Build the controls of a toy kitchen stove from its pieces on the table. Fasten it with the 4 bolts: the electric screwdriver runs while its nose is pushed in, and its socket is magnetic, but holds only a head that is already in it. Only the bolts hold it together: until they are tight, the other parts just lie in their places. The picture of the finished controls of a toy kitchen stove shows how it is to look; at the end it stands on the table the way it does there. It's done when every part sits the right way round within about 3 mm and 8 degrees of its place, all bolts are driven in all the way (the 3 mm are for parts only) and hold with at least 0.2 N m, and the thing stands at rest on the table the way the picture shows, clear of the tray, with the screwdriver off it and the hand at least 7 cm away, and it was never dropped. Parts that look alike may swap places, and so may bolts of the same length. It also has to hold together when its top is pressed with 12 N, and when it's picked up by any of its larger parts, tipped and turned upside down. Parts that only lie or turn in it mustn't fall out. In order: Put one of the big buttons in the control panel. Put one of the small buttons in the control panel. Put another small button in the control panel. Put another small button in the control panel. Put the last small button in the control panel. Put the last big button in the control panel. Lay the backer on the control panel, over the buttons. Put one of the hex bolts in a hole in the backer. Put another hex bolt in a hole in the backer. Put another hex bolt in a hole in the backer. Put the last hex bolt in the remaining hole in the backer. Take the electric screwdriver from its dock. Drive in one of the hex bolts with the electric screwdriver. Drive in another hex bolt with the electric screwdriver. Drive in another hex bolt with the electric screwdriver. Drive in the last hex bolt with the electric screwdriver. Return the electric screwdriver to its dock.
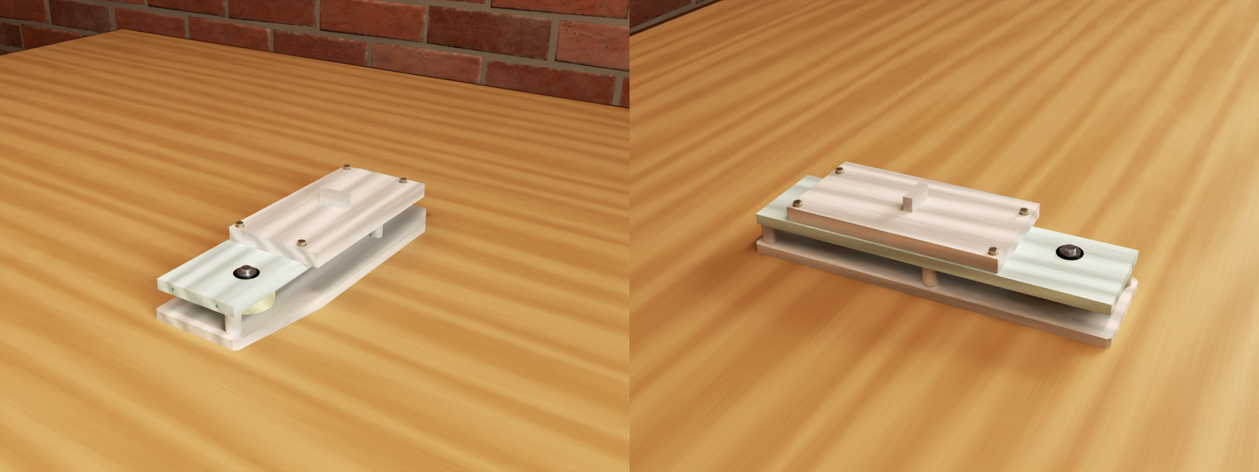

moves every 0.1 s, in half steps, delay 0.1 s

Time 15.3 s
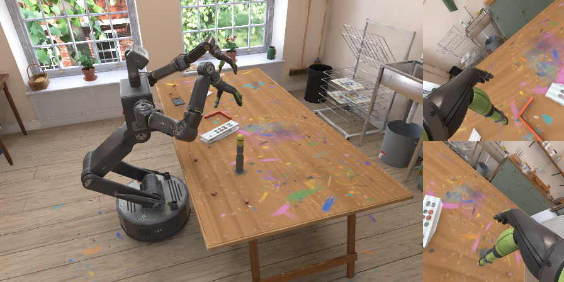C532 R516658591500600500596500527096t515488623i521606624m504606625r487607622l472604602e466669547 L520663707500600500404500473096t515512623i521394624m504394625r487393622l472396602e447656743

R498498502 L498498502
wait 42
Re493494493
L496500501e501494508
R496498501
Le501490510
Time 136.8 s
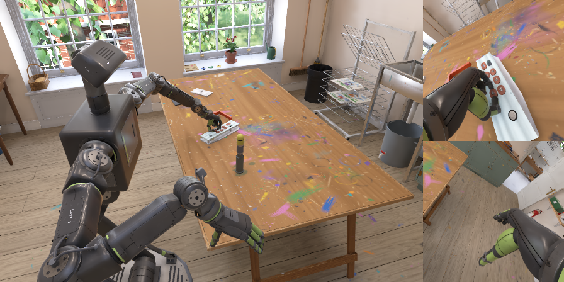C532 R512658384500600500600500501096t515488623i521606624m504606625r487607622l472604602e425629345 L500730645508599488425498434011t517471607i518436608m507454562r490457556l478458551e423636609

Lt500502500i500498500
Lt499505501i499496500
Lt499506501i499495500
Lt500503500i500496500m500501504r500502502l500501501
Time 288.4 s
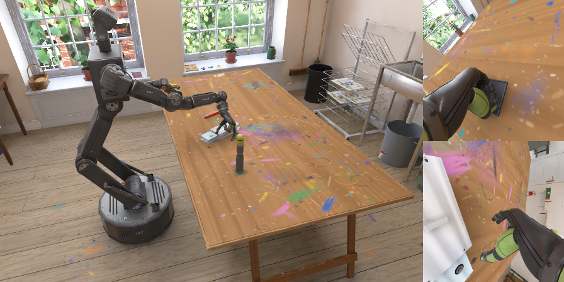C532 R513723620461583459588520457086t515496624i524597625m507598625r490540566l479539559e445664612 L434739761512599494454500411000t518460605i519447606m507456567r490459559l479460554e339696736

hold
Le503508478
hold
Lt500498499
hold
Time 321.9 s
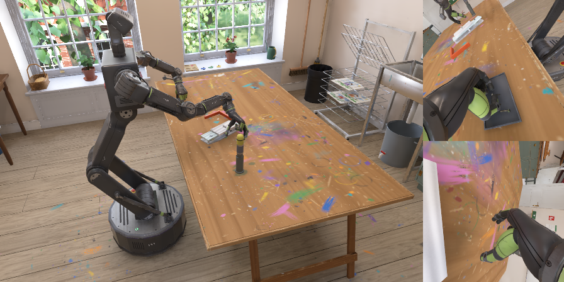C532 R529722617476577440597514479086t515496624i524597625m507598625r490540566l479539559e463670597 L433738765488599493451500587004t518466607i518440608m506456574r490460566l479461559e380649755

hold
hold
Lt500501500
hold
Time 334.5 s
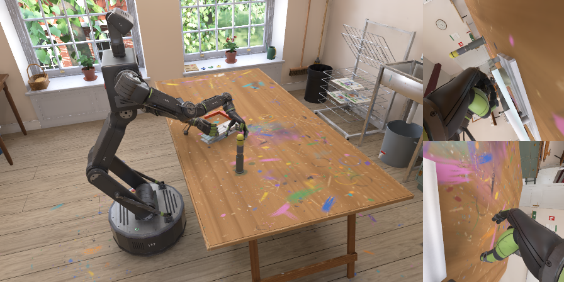C532 R529722617476577441597514479086t515496624i524597625m507598625r490540566l479539559e463670597 L505725635591531526473497596000t518459605i519446607m506456570r490459562l479460556e392701685

hold
L498500500
hold
hold
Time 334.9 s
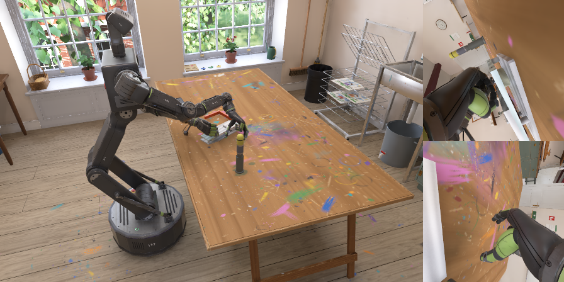C532 R529722617476577441597514479086t515496624i524597625m507598625r490540566l479539559e463670597 L505725635591531526473497596000t518459605i519446607m506456570r490459562l479460556e392701685

hold
hold
hold
Le508498513
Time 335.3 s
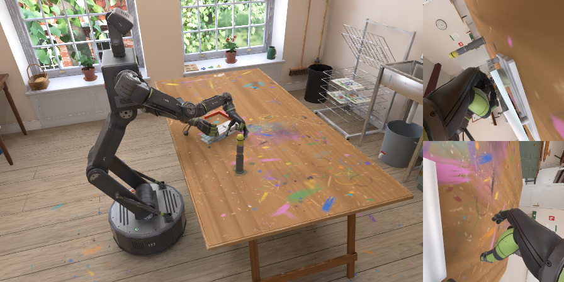C532 R529722617476577441597514479086t515496624i524597625m507598625r490540566l479539559e463670597 L505725635591531526473497596000t518459605i519446607m506456570r490459562l479460556e392701685

L498498502
L498498502
hold
hold
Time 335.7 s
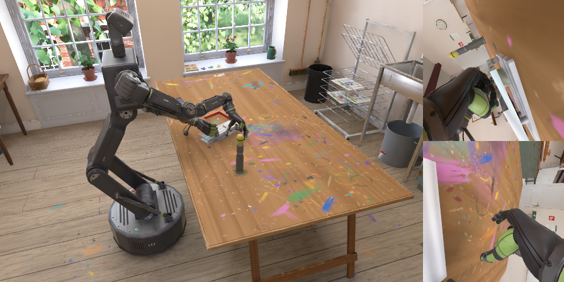C532 R529722617476577441597514479086t515496624i524597625m507598625r490540566l479539559e463670597 L505725635591531526473497596000t518459606i519446607m506456570r490459562l479460556e392701687

hold
hold
hold
hold
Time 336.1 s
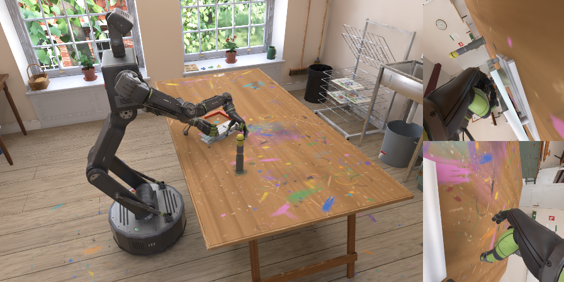C532 R529722617476577441597514479086t515496624i524597625m507598625r490540566l479539559e463670597 L505725635591531526473497596000t518459606i519446607m506456570r490459562l479460556e392701687

hold
hold
hold
hold
L498500500
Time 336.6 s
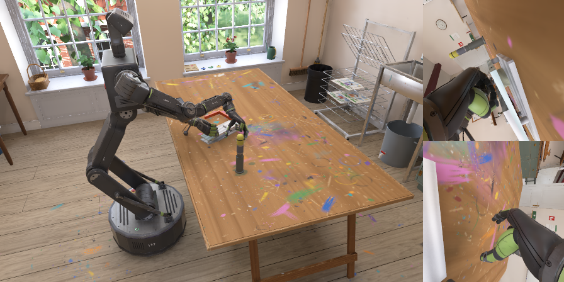C532 R529722617476577441597514479086t515496624i524597625m507598625r490540566l479539559e463670597 L505725635591531526473497596000t518459606i519446607m506456570r490459562l479460556e392701687

hold
hold
L498498502
Lt500501500i500499500
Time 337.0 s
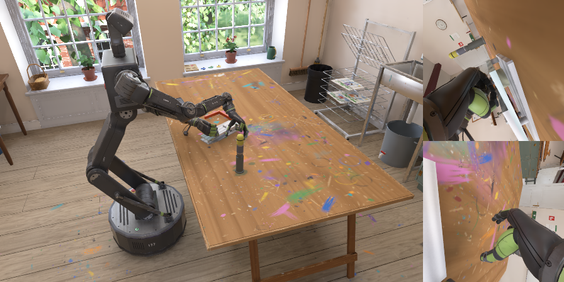C532 R529722617476577441597514479086t515496624i524597625m507598625r490540566l479539559e463670597 L505725635591531526473497596000t518459606i519446607m506456570r490459562l479460556e392701686

Lt500504500i500496500
Lt500506500i499494500
Lt500506500m500500502r500500502l500501502
Lt500504501m500500503r500500503
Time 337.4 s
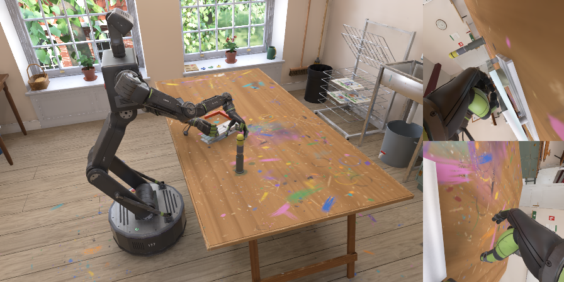C532 R529722617476577441597514479086t515496624i524597625m507598625r490540566l479539559e463670597 L505726635591531526473497596000t518462605i519443607m506456570r490459562l479460556e392701687

Lm500500503r500500503l500501502
Li500499501m500500502r500500502
Li500499500m500500502l500500501
Lr500500501
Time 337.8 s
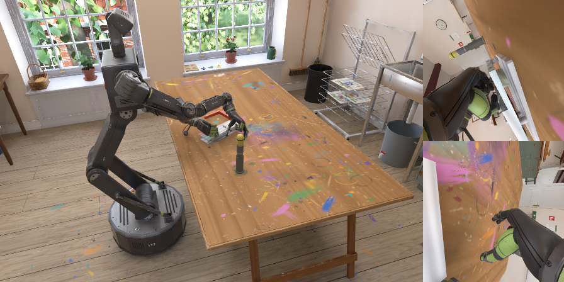C532 R529722617476577441597514479086t515496624i524597625m507598625r490540566l479539559e463670597 L505726635591531526473497596003t518466606i518440608m506456573r490460565l479461559e392701687

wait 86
L498496500
L498494500
L498490500
L498486500
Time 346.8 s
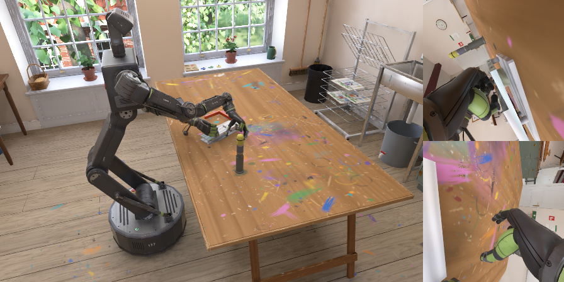C532 R529722617476577441597514479086t515496624i524597625m507598625r490540566l479539559e463670597 L505725635591531526473497596004t518466606i518439607m506456574r490460566l479461559e392701687

L496480499
L490472497
L484466496
L478460495
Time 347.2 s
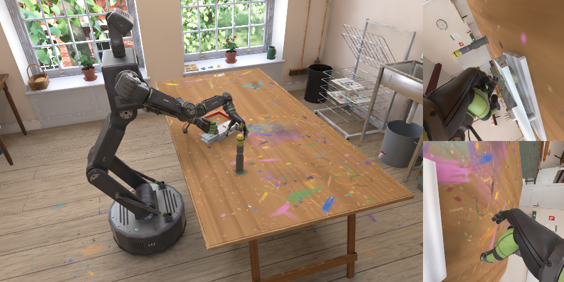C532 R529722617476577441597514479086t515496624i524597625m507598625r490540566l479539559e463670597 L504720635591531526473497596004t518466606i518439607m506456574r490460566l479461559e393701688

L476456497500500502500
L481456506499500504500
L489462525499502506500
L497472556496502512500
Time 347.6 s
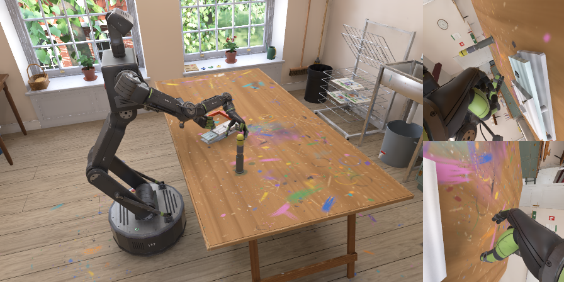C532 R529722617476577441597514479086t515496624i524597625m507598625r490540566l479539559e463670597 L500712636591533526474497596004t518466606i518439607m506456574r490460566l479461559e392700692

L501480585496502516500
L499490599494502515500
L493498602494502515500
L483502599496502518500
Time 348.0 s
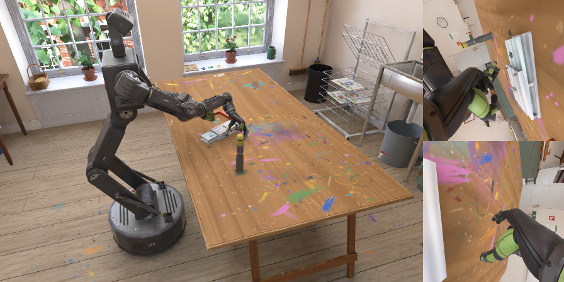C532 R529722617476577441597514479086t515496624i524597625m507598625r490540566l479539559e463670597 L499709653587543523476497597004t518466606i518439607m506456574r490460566l479461559e395694711

L473504595496504518500
L465506594496504516500e470442587
L458508591496502516500
L449508584496502516500
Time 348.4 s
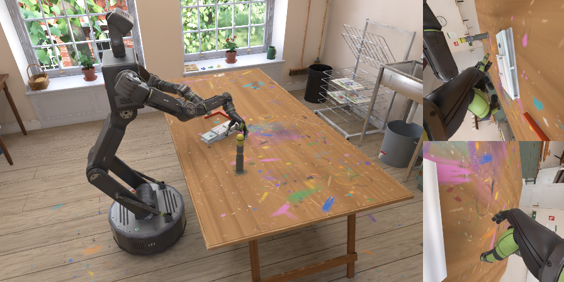C532 R529722617476577440597514479086t515496624i524597625m507598625r490540566l479539559e463670597 L493711674582554519478498598004t518466606i518439607m506456574r490460566l479461559e391682731

L441508577498502516500
L439508569498502514500
L438506554496502514500
L449504538497502510500
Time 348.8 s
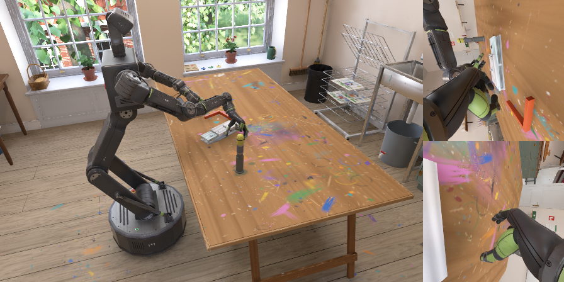C532 R528722617476577440597514479086t515496624i524597625m507598625r490540566l479539559e463670597 L481714691576563517480498598004t518466606i518439607m506456574r490460566l479461559e382667746

L465502520499500506500
L483500506499500504500
L494498499
hold
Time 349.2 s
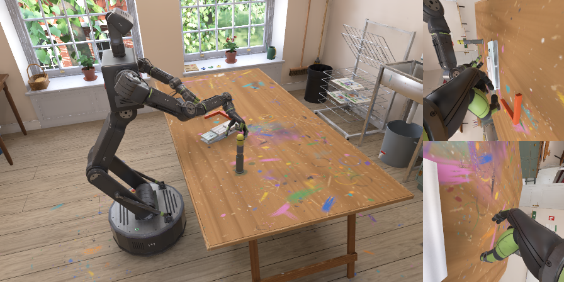C532 R528722617476577440597514479086t515496624i524597625m507598625r490540566l479539559e463670597 L474714695573567515481498598004t518466606i518439607m506456574r490460566l479461559e376660751

hold
hold
B502500502
B509499511
B521497525
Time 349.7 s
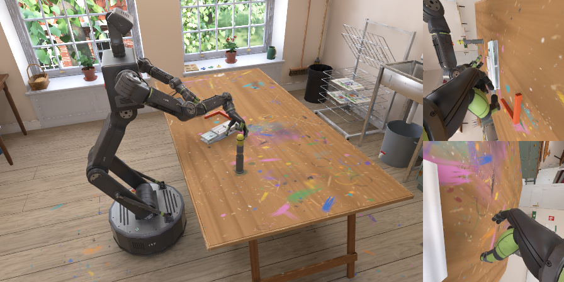C532 R529722618476577440597514480086t515496624i524597625m507598625r490540566l479539559e463670597 L474714695573567516480498598004t518466606i518439607m506456574r490460566l479461559e376660751

B533496539
B542496549
B547495554
B546495553
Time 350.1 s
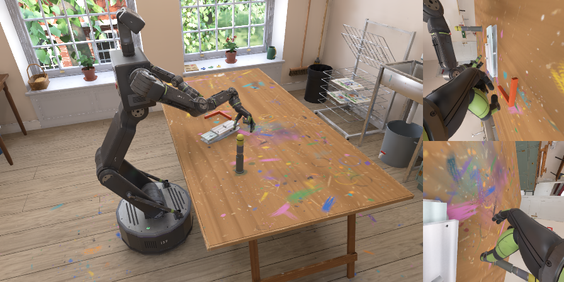C532 R543722639484577438599514492086t515496624i524597625m507598625r490540566l479539559e478670608 L480714709570567525468498595004t518466606i518439607m506456574r490460566l479461559e376660753

B540496547
B531497537
B518498522
hold
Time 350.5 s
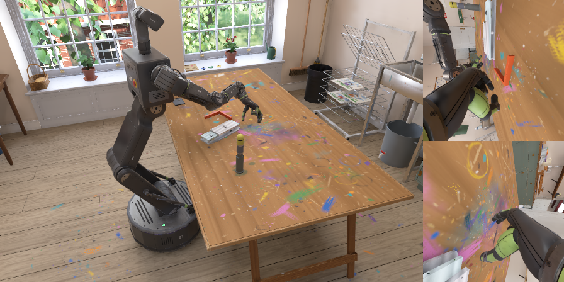C532 R557722664491576436599515504086t515496624i524597625m507598625r490540566l479539559e496670625 L484715725566567533457498590004t518466606i518439607m506456574r490460566l479461559e375659754

hold
hold
hold
hold
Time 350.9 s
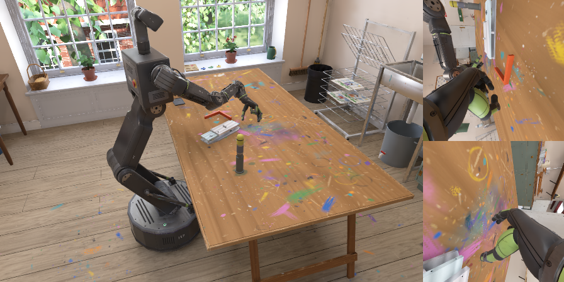C532 R556721664492577436599514505086t515496624i524597625m507598625r490540566l479539559e498670627 L483714725566567534456498590004t518466606i518439607m506456574r490460566l479461559e374659755

hold
hold
hold
hold
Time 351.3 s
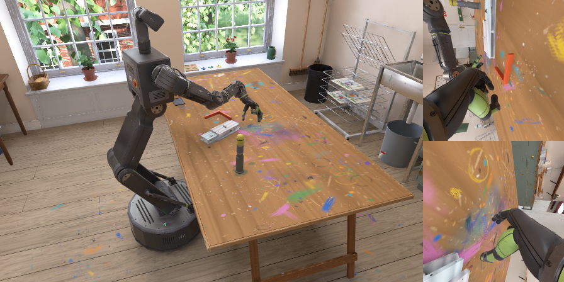C532 R556722664492577436599514505086t515496624i524597625m507598625r490540566l479539559e498670628 L484715725566567534456498590004t518466606i518439607m506456574r490460566l479461559e375660755

hold
hold
hold
hold
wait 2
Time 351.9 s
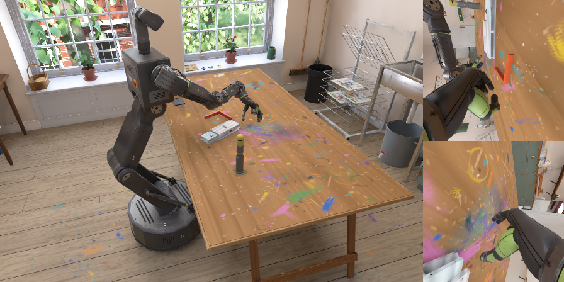C532 R556722664492577436599514505086t515496624i524597625m507598625r490540566l479539559e498670627 L484715725566567534456498590004t518466606i518439607m506456574r490460566l479461559e375660755

R497496496497494504500 L491498505497502506500
R493494495495486509500 L480500516494502515500
R486492496492480513500 L465500534489504523500
R482492496490476515500 L452504544486504528500
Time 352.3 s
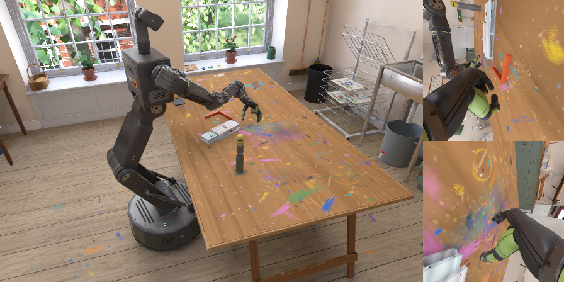C532 R555721664493575434598519511086t515496624i524597625m507598625r490540566l479539559e498671626 L481715728561573530458498591004t518466606i518439607m506456574r490460566l479461559e375656756

R484494496490476513500 L440504557486504530500
R487500494491480511500 L431504562486506532500
R491508495493488507500 L429504565484506532500
R494514497497492506500 L431506566484506532500
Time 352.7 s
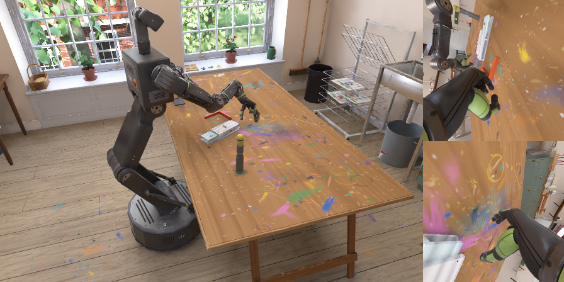C532 R552721663498569428593529524086t515496624i524597625m507598625r490540566l479539559e498673623 L467717740544587520461498592004t518466606i518439607m506456574r490460566l479461559e371645759

R496510497 L431510566486506532500
R498504498 L431510566488506533500
R501498496500500500500 L431512564488506533500
L431514564490506533500
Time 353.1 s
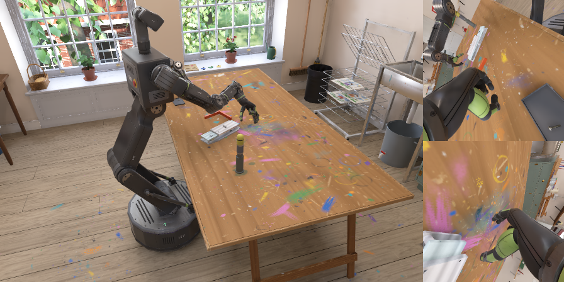C532 R552723663498568427591531526086t515496624i524597625m507598625r490540566l479539559e498673623 L451720755523597509466500594004t518466606i518439607m506456574r490460566l479461559e368643759

R498498498 L433520562489506535500
L436524558489506535500
L447530550492504531500
L461532537495504526500
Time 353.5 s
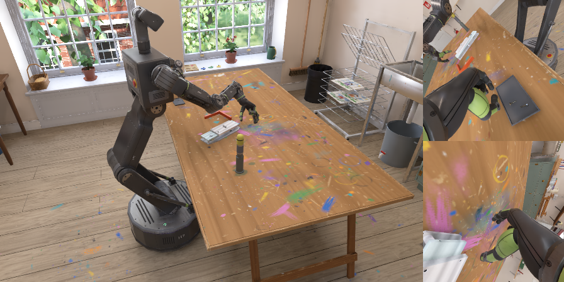C532 R552723663498568427591531526086t515496624i524597625m507598625r490540566l479539559e498673623 L436725768500600499470501595004t518466606i518439607m506456574r490460566l479461559e373645760

L475534525495504520500
L482534514498502514500e540520499
L489530507
L496524501502500502500
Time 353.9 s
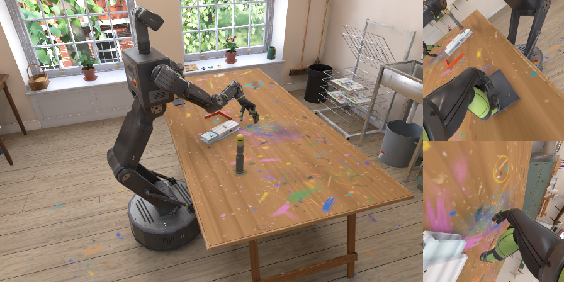C532 R552723663498568427591531526086t515496624i524597625m507598625r490540566l479539559e498673623 L431732773487599496472500596004t518466606i518439607m506456574r490460566l479461559e381650760

L496516497
hold
hold
hold
hold
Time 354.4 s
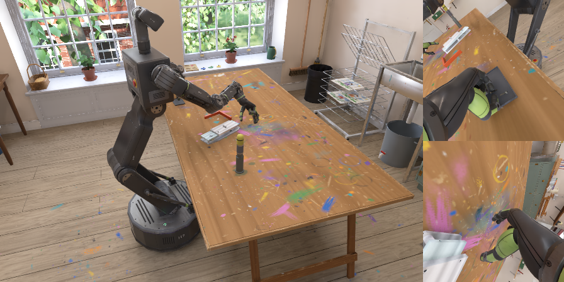C532 R552723663498568427591531526086t515496624i524597625m507598625r490540566l479539559e498673623 L430735773487599496472500596004t518466606i518439607m506456574r490460566l479461559e383652759

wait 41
L501498496
L505500495500496500500
L507500493500492500500
L507500491500490500500
L507500491500490500500
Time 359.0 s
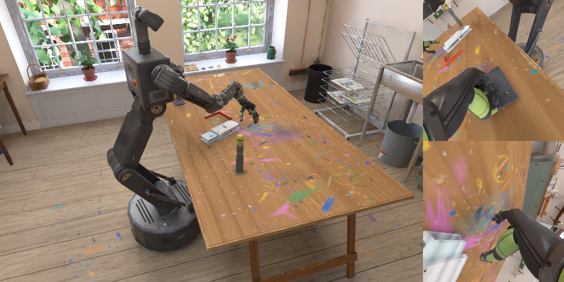C532 R552723663498568427591531526086t515496624i524597625m507598625r490540566l479539559e498673623 L431736772487599496469500595004t518466606i518439607m506456574r490460566l479461559e383652759

L505500493
L501502496
L500504498500498500500
L500504498
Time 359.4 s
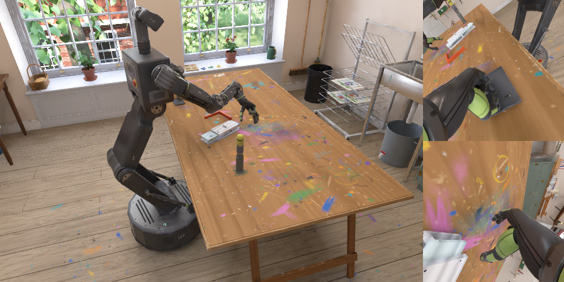C532 R552723663498568427591531526086t515496624i524597625m507598625r490540566l479539559e498673623 L432737771487599495465500594004t518466606i518439607m506456574r490460566l479461559e383653759

L498504498
L498504498
L498502498
L498496498
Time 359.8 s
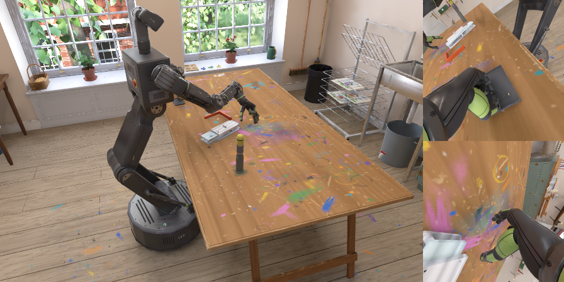C532 R552723663498568427591531526086t515496624i524597625m507598625r490540566l479539559e498673623 L432738772487599495464500593004t518466606i518439607m506456574r490460566l479461559e383654759

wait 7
L501498496
L501500496
hold
L499500496
Lt500499500i500501500
Lt500497499i500503499m500500499r500500499l500500499
Lt500495498i501505498m500500497r500500497l501500497
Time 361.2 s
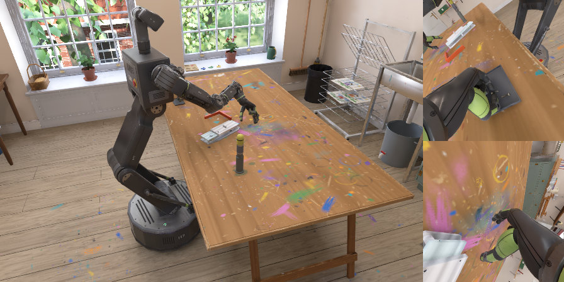C532 R552723663498568427591531526086t515496624i524597625m507598625r490540566l479539559e498673623 L432738771487599495464500593003t518466606i518440607m506456574r490460566l479461559e383654759

L500500498t500495498i501505498
L500500498t500496499m500500497r500500497l501499497
Lt500499500i500501500m500500497r500500497l501500498
Lt500501501i500499501m500500497l500500498
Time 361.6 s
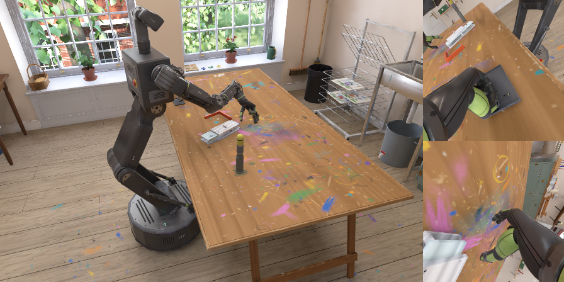C532 R552723663498568427591531526086t515496624i524597625m507598625r490540566l479539559e498673623 L432739771487599495464500593000t518460604i519445605m506456571r490459562l479461556e384654758

Lt499505503i499496503m500500504r500500504l500500504
L498500498t500502502i500498502l499500505
Lt500499500i500501500m500500503r500500502l500500503
Lt500496499i500504499m500500497r500500497l500500498
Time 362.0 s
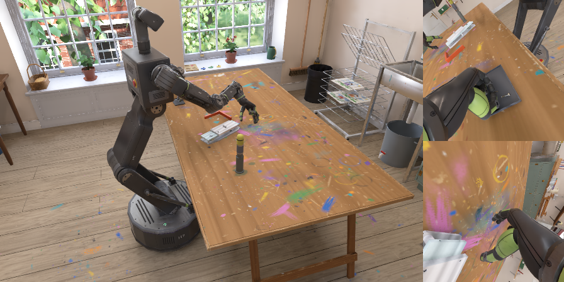C532 R552723663498568427591531526086t515496624i524597625m507598625r490540566l479539559e498673623 L432739771487599495464500593000t518462605i519444606m506457573r490460565l479461559e384654758

Lr500500497
L499500496t500496499i500504499m500500497r500500497
Lt500499500i500501500m500500497r500500497l500500498
Lm500500497l500500498
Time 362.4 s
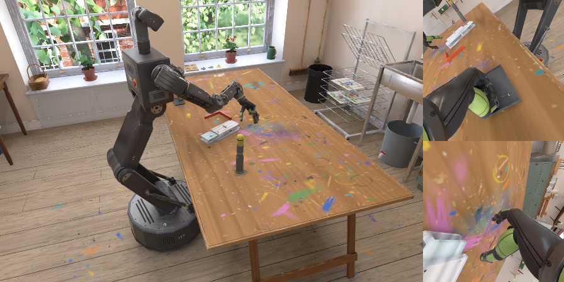C532 R552723663498568427591531526086t515496624i524597625m507598625r490540566l479539559e498673623 L432739771487599495464500593000t518460604i519446606m507456570r490460562l479461556e384654758

Li500501500r500499498l500499498
hold
hold
L498500498
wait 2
Le490564468
hold
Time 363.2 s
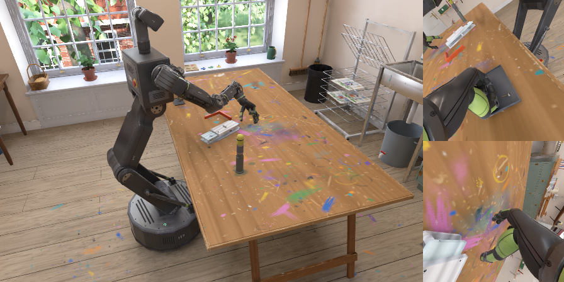C532 R552723663498568427591531526086t515496624i524597625m507598625r490540566l479539559e498673623 L432739771487599495464500593000t518460605i519446606m507457567r490459559l479460554e384654758

Lt500498500i500502500
hold
hold
L499496496t501498499
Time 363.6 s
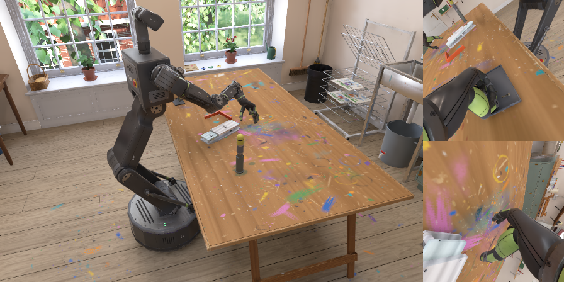C532 R552723663498568427591531526086t515496624i524597625m507598625r490540566l479539559e498673623 L432739771487599495464500593000t517460605i519446606m507457567r490459559l479460554e382662755

L501486494m500499499
L508476489t500499500i500501500r499499499l500499499
L517466480500496500500t500499500r499499500
L531462464500492500500m500500501r500500501l500500501
